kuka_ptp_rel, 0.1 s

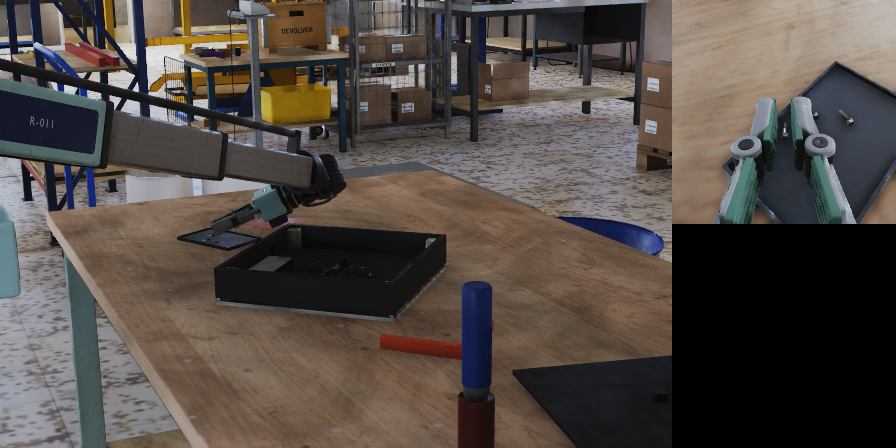R joints -38 74 279 279 56 -111 60, 624 671 40, -86 31 -40, 34 94 0, 10. Torso joints 685. Base. Camera 16 -1396 583, 37 90 -25, 92 -39 -2

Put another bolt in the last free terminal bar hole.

PTP_REL {A1 0.00, A2 -0.14, A3 0.4, A4 0.3, A5 -0.04, A6 0.08, A7 -0.12}
